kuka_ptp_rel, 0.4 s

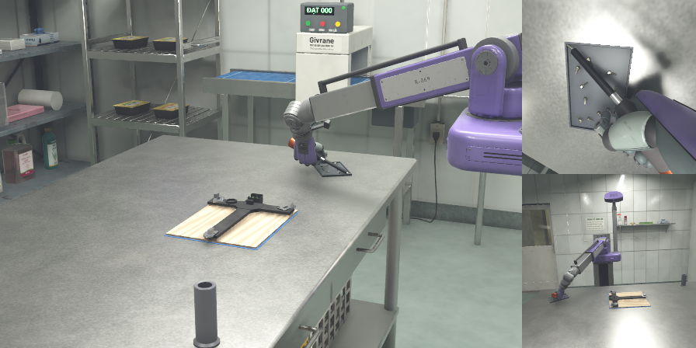R joints 22 71 217 -38 -65 -92, 632 -407 35, -9 -95 -30, 2 30 -96, 0, tips 36 65 102, 19 31 73, 6 28 74, -8 25 70, -20 27 70. Torso joints 684. Base. Camera -70 1789 652, 37 -89 -28, -92 -38 -1

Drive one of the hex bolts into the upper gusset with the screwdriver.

PTP_REL {A1 -1.56, A2 -1.08, A3 1.7, A4 -7.78, A5 -1.75, A6 7.56}
SET_middle({middle_x -0.1, middle_y 1.3, middle_z -0.1})
SET_little({little_x 0.0, little_y -0.9, little_z 1.0})
